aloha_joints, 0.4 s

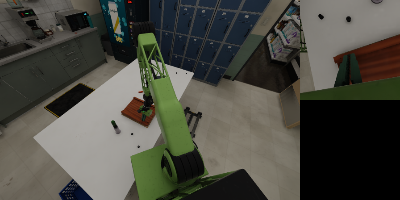R joints 2 60 138 88 20 140, 509 67 63, -30 36 -89, 80 60 -3, 6. Torso joints 807. Base. Head -19 50. Camera 13 169 964, 61 -21 -77, -33 -94 0
[0.037, 1.054, 2.409, 1.533, 0.351, 2.451, 0.06, 0.807, 0.000, 0.000, 0.000, -0.335, 0.872]

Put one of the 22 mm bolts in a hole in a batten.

[0.037, 1.060, 2.406, 1.540, 0.351, 2.444, 0.00, 0.807, 0.000, 0.000, 0.000, -0.333, 0.872]
